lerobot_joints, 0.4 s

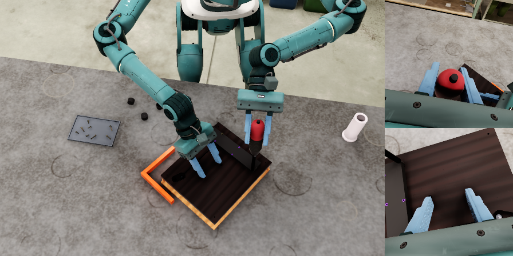R joints 78 35 -85 75 -99 49 1, 648 -137 826, 46 38 -80, 63 -77 0, 56. L joints 95 11 -89 76 -138 60 61, 675 -30 1001, 84 -18 -52, -25 -97 -8, 33. Torso joints 291. Base. Camera 1154 -239 1830, -54 6 -84, 10 100 0
{"right_j1.pos": 78.5, "right_j2.pos": 35.2, "right_j3.pos": -85.1, "right_j4.pos": 74.9, "right_j5.pos": -99.0, "right_j6.pos": 49.0, "right_j7.pos": 0.6, "right_grip.pos": 51, "left_j1.pos": 94.8, "left_j2.pos": 10.9, "left_j3.pos": -89.5, "left_j4.pos": 75.8, "left_j5.pos": -137.6, "left_j6.pos": 60.1, "left_j7.pos": 61.0, "left_grip.pos": 30, "t1.pos": 291.4, "forward.pos": 0.0, "left.pos": 0.0, "turn_left.pos": 0.0}

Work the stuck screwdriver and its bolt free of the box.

{"right_j1.pos": 77.6, "right_j2.pos": 34.6, "right_j3.pos": -85.9, "right_j4.pos": 73.1, "right_j5.pos": -99.0, "right_j6.pos": 49.4, "right_j7.pos": 0.0, "right_grip.pos": 51, "left_j1.pos": 94.8, "left_j2.pos": 9.7, "left_j3.pos": -89.3, "left_j4.pos": 74.1, "left_j5.pos": -136.4, "left_j6.pos": 60.0, "left_j7.pos": 60.3, "left_grip.pos": 9, "t1.pos": 290.5, "forward.pos": 0.0, "left.pos": 0.0, "turn_left.pos": 0.0}
